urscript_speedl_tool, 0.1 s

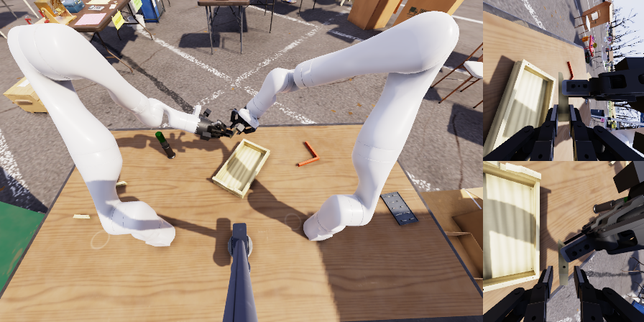R -21 594 566, -50 85 14, -76 -51 40, 32. L -67 598 538, 87 49 11, 50 -86 -14, 15. Camera 1573, 0 84 54, 100 0 0

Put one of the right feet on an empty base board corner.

speedl(in_tool([0.000, 0.000, 0.000, 0.00, 0.00, 0.00]), a=5) # right
rq_move(254) # right
speedl(in_tool([0.000, 0.000, 0.000, 0.00, 0.00, 0.00]), a=5) # left
rq_move(255) # left
